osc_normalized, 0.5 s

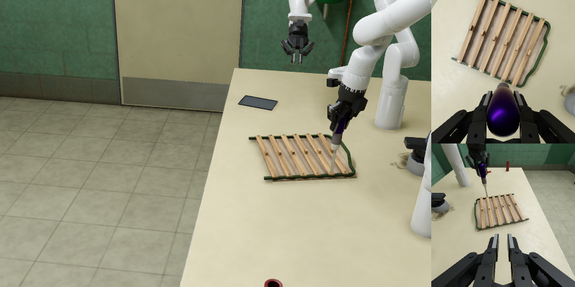R 437 -338 249, 0 83 -56, 100 0 0, 15. L 310 106 201, 13 -17 -98, -80 -60 0, 37. Camera 543 1535 884, 9 -87 -48, -99 -12 3

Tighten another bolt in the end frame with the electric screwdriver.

[0.000, 0.000, 0.000, 0.000, 0.000, 0.000, 0.65, 0.128, 0.098, -0.008, -0.139, 0.171, 0.000, 1.00]
